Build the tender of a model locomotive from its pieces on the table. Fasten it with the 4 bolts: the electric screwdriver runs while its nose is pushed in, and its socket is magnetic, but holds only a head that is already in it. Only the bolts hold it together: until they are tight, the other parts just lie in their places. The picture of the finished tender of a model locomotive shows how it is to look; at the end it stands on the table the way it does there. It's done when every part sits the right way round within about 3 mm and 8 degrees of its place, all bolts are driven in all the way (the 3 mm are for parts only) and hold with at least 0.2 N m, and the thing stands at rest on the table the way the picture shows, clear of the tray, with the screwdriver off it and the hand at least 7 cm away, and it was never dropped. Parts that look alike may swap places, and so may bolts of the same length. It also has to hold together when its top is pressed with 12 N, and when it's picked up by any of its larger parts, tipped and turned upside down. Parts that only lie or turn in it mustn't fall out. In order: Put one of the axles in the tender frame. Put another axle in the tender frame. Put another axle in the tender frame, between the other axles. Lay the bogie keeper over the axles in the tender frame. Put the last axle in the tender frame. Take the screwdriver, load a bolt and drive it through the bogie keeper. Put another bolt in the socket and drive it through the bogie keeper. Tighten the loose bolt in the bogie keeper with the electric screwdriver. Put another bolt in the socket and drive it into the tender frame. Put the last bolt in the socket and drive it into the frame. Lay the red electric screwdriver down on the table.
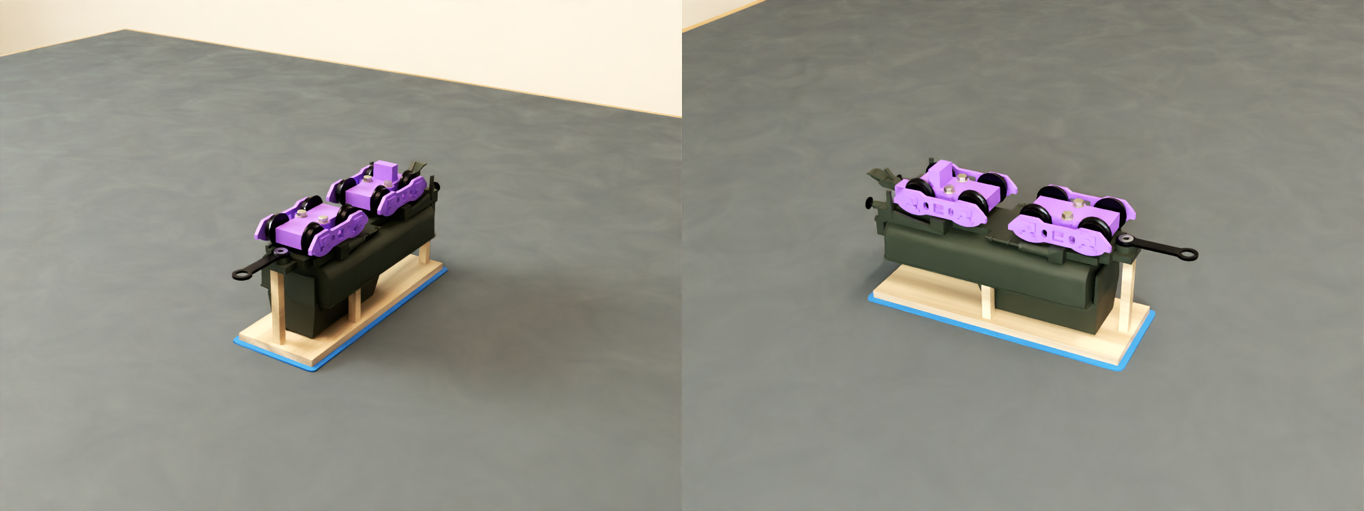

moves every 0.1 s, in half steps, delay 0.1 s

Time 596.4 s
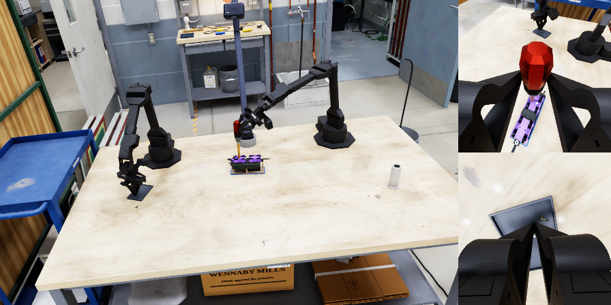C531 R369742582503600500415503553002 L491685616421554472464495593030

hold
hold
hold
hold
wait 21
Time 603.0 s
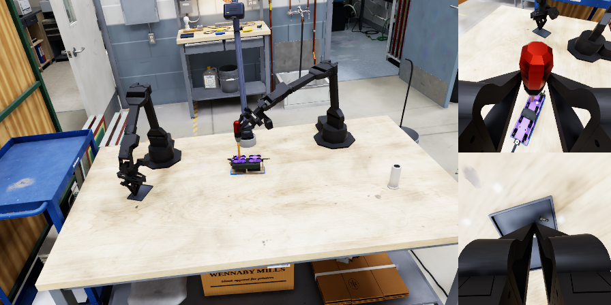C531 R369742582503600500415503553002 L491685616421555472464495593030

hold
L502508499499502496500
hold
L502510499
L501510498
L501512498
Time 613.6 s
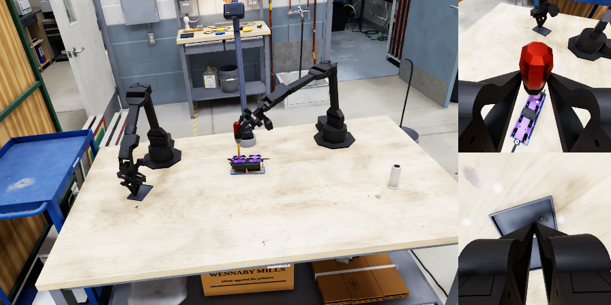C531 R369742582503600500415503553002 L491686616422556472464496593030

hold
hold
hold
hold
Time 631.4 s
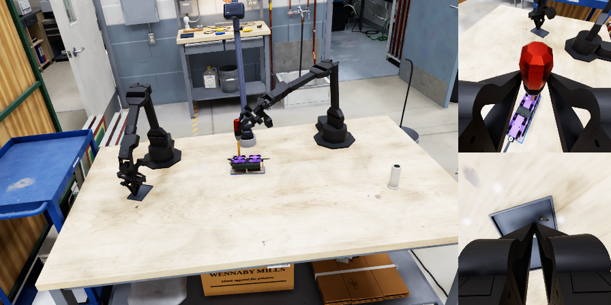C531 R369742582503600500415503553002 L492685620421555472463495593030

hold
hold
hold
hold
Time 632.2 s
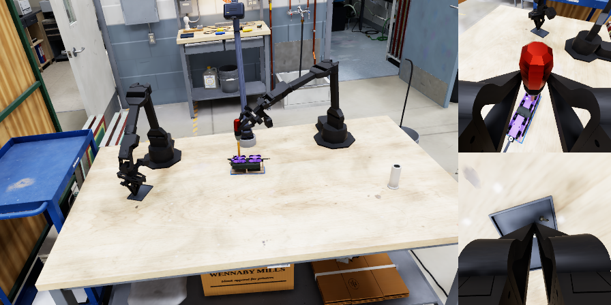C531 R369742582503600500415503553002 L492685620421555472463495593030

hold
hold
hold
hold
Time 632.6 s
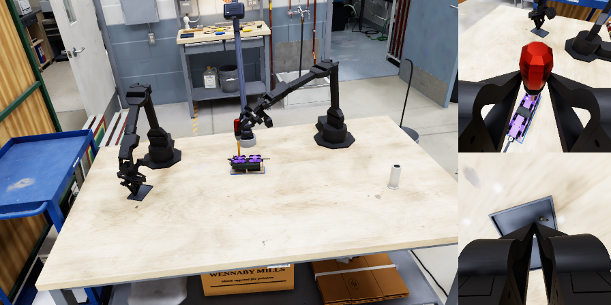C531 R369742582503600500415503553002 L492685620421555472463495593030

hold
hold
hold
hold
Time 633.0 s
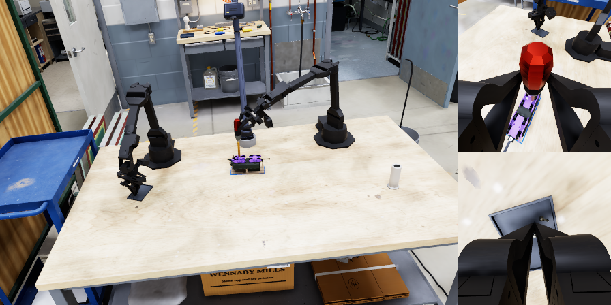C531 R369742582503600500415503553002 L492685620421554472463495593030

hold
hold
L504478499
L504472499
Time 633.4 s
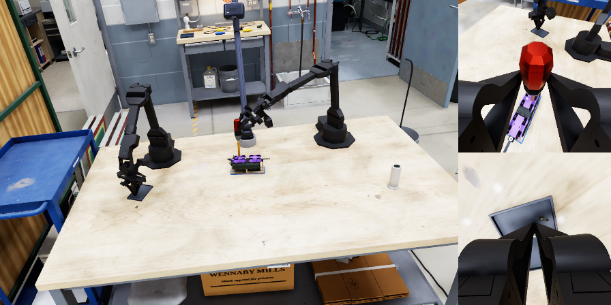C531 R369742582503600500415503553002 L492685620421554472463495593030

L503466497
L501462496
L501460496
L498460494
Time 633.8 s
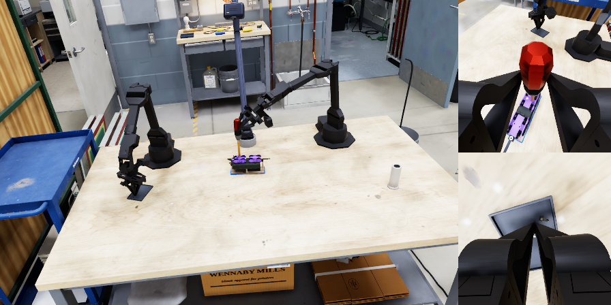C531 R369742582503600500415503553002 L492684620421555472463495593030

L496460493
hold
hold
hold
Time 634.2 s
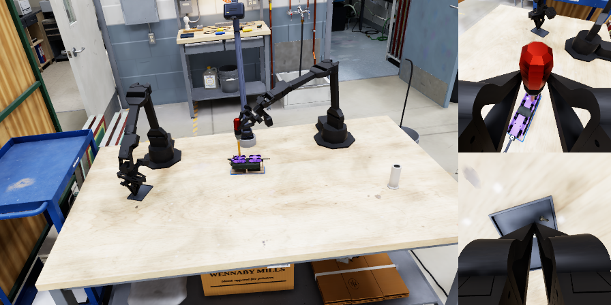C531 R369742582503600500415503553002 L492683620421555472464495593030

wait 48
L499472496
L501472498
L503474497
L506476498
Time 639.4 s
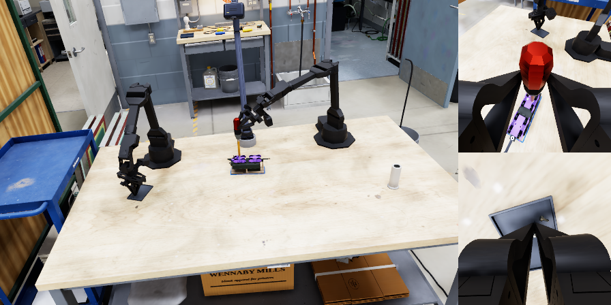C531 R369742582503600500415503553002 L491683620421555472464495593030

L506478498
L505480496
L503478497
hold
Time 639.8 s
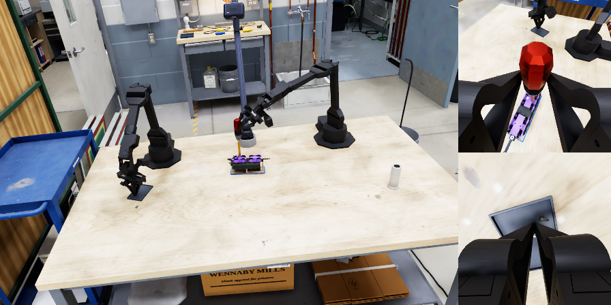C531 R369742582503600500415503553002 L492684620422555472464495593030

L503476497
L503478497
hold
hold
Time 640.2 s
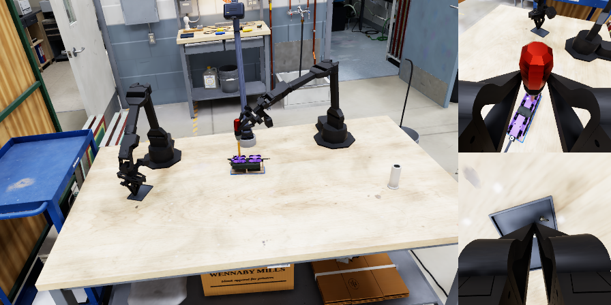C531 R369742582503600500415503553002 L492684620421555472464495593030

hold
L503476497
hold
hold
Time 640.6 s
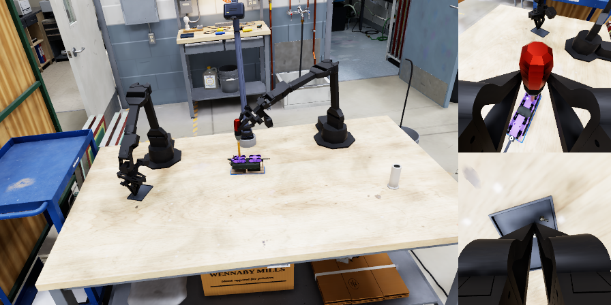C531 R369742582503600500415503553002 L492684620421555472463495593030

hold
hold
hold
hold
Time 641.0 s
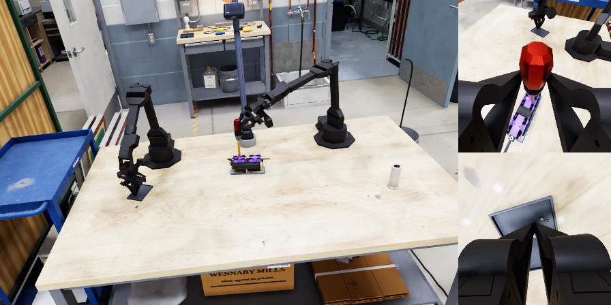C531 R369742582503600500415503553002 L492684620421555472463495593030

hold
hold
hold
hold
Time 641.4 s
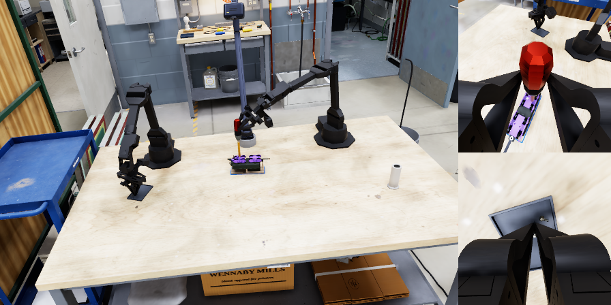C531 R369742582503600500415503553002 L492684620421555472463495593030

hold
hold
hold
hold
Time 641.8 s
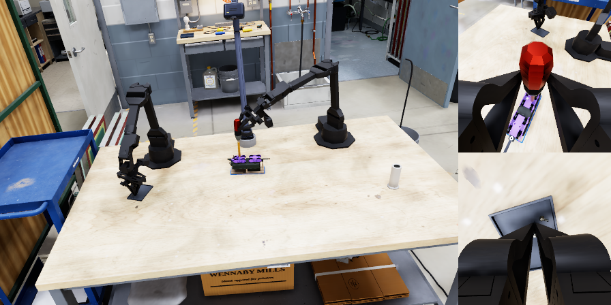C531 R369742582503600500415503553002 L492684620421555472463495593030

hold
hold
hold
hold
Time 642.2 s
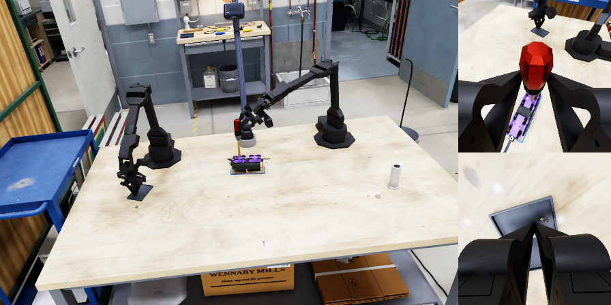C531 R369742582503600500415503553002 L492684620421555472463495593030

hold
hold
hold
hold
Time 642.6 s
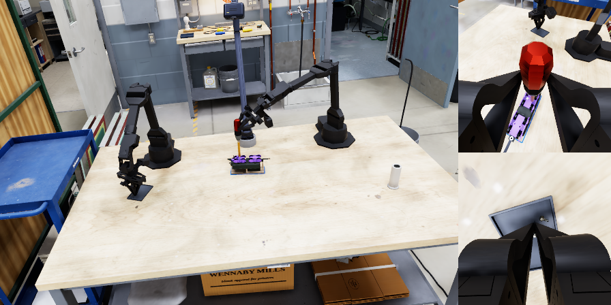C531 R369742582503600500415503553002 L492684620421555472463495593030

hold
hold
hold
hold
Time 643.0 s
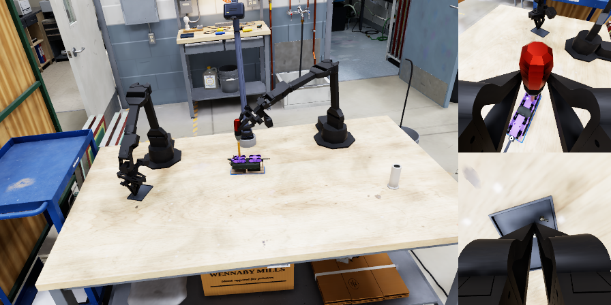C531 R369742582503600500415503553002 L492684620421555472463495593030

hold
hold
hold
hold
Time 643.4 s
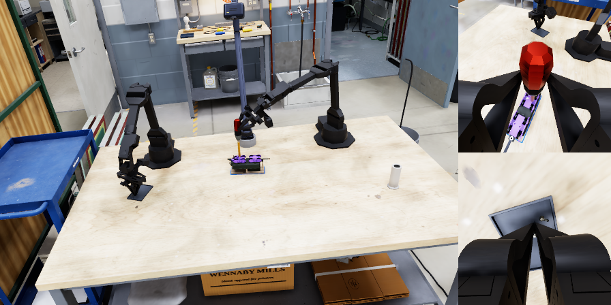C531 R369742582503600500415503553002 L492684620421555472463495593030

hold
hold
hold
hold
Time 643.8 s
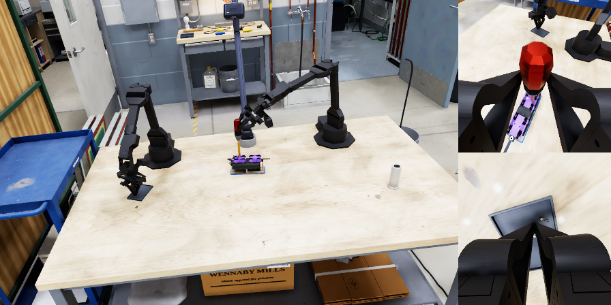C531 R369742582503600500415503553002 L492684620421555472463495593030

hold
hold
hold
hold
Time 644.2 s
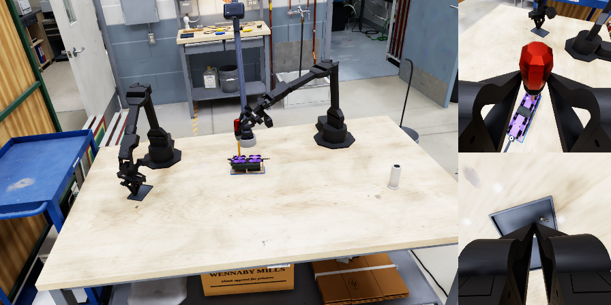C531 R369742582503600500415503553002 L492684620421555472463495593030

hold
hold
hold
hold
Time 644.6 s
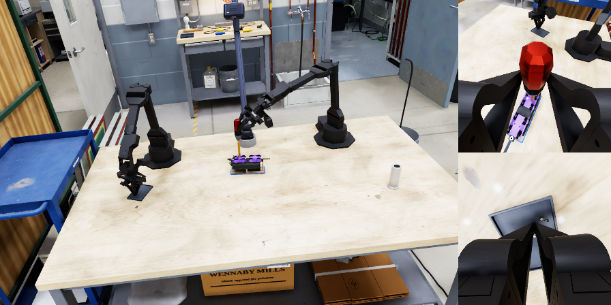C531 R369742582503600500415503553002 L492684620421555472463495593030

hold
hold
hold
hold
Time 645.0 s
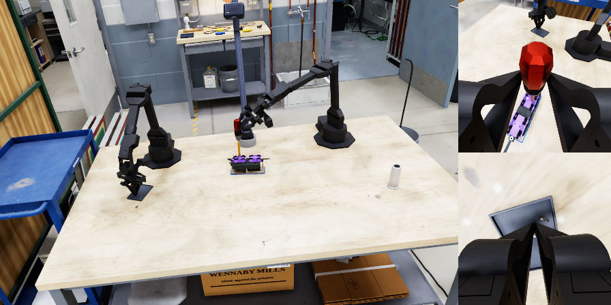C531 R369742582503600500415503553002 L492684620421555472463495593030

hold
L503478497
L503480497
L503484497
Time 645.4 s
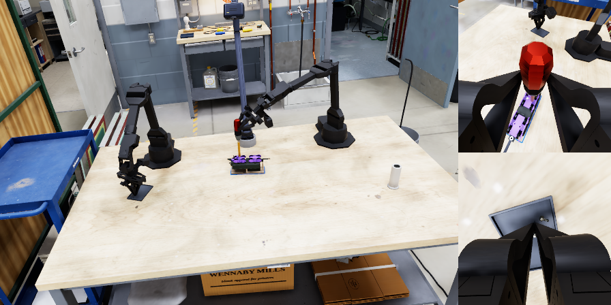C531 R369742582503600500415503553002 L492684620421555472463494593030

L503488497497500503500
L506490498
L506494498
L506500498498500501500
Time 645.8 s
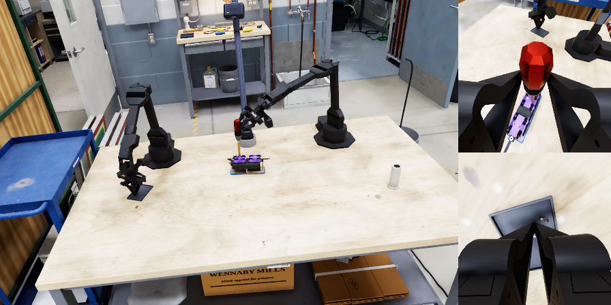C531 R369742582503600500415503553002 L492685620421555472464495593030

L506502498
L506506498
L506510498498502499500
L506514498
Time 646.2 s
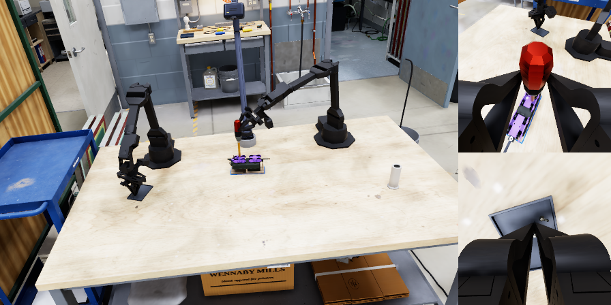C531 R369742582503600500415503553002 L492686620421554472464495593030

L506516498
L508518498499500496500
L505520496
L505520496
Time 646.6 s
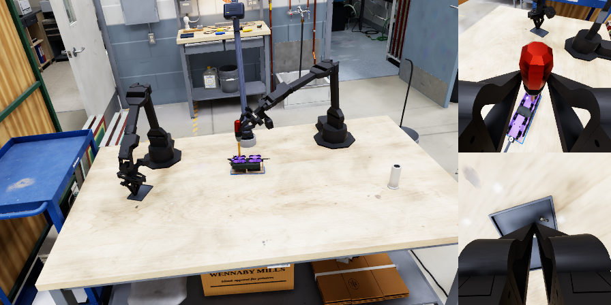C531 R369742582503600500415503553002 L492686620420554472464495593030

hold
hold
L506520498
hold
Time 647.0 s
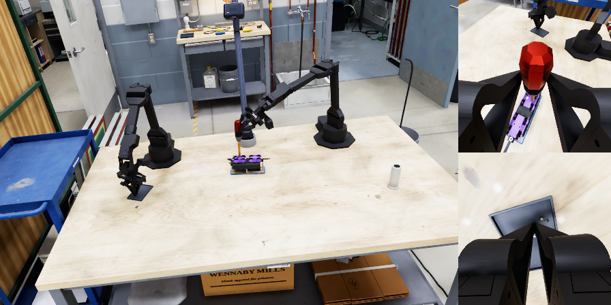C531 R369742582503600500415503553002 L492686620420554472464495593030

hold
hold
hold
hold
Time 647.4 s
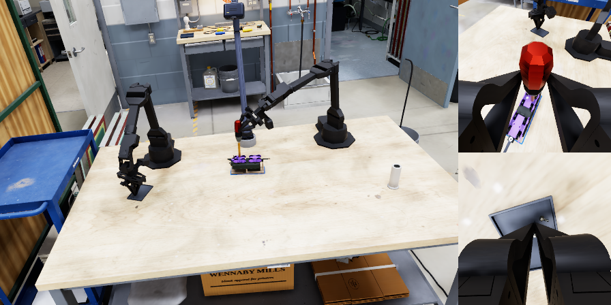C531 R369742582503600500415503553002 L492686620420554472464495593030

hold
hold
hold
hold
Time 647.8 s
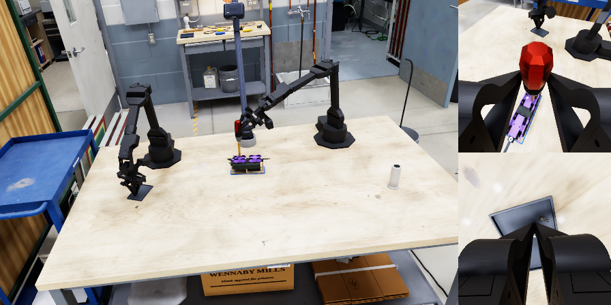C531 R369742582503600500415503553002 L492686620420554472464495593030

hold
hold
hold
hold
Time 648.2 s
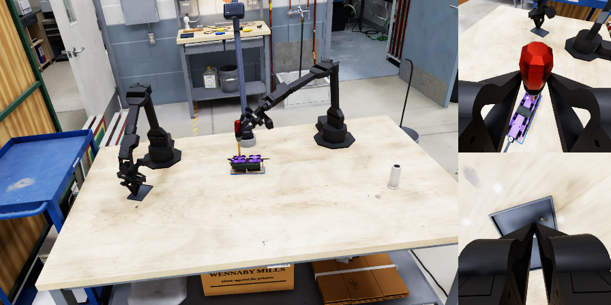C531 R369742582503600500415503553002 L492686620420554472464495593030

hold
hold
hold
hold
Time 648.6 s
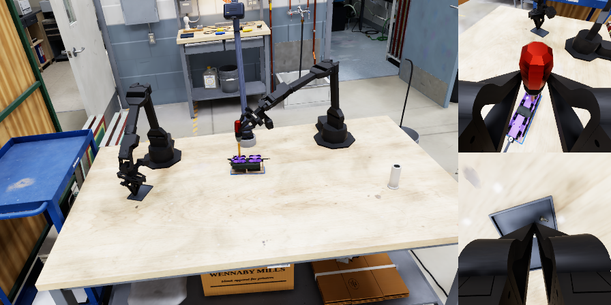C531 R369742582503600500415503553002 L492686620420554472464495593030

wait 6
L504518501
L505520503
hold
hold
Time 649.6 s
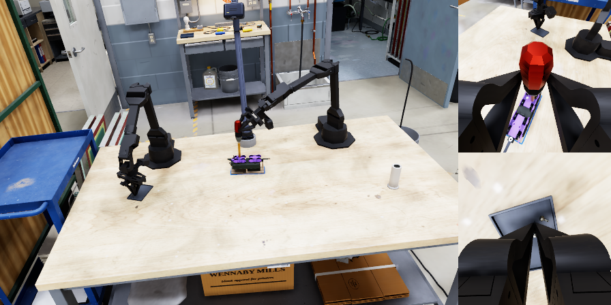C531 R369742582503600500415503553002 L492687620420554472464495593030

hold
hold
hold
hold
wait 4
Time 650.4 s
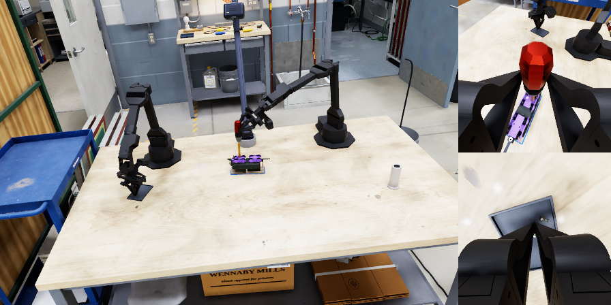C531 R369742582503600500415503553002 L492687620420554472464495593030

hold
hold
hold
hold
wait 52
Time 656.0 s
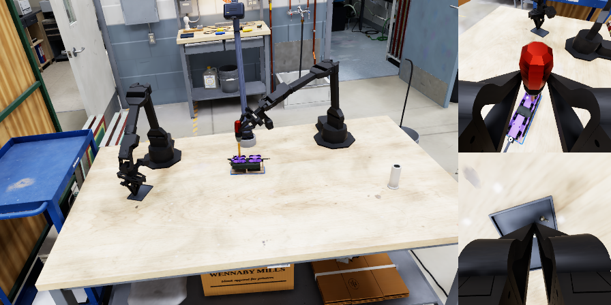C531 R369742582503600500415503553002 L492687620420553472464495593030

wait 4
R498498501500500500500 L504504501499502498500
R498480492496500501500 L504474499497500503500
R497462488492498502500 L504448499494500510500
R498444486492494502500 L506430498493500512500
R506430484491484507500 L504422499494500514500
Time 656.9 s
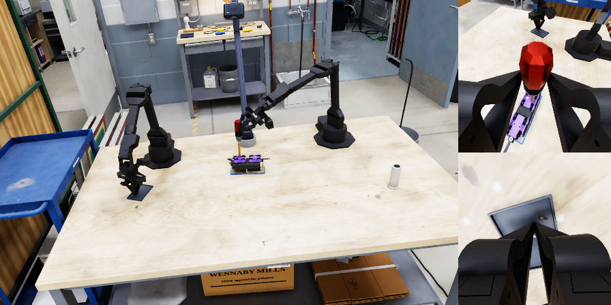C531 R369741583504600501415502552002 L492686621420553471464496593030

R518428484493470512500 L504418499
R537442492499452517500 L504408501
R555460503505430526500 L504398507494500516500
R567476508509410531500 L505386519494504514500
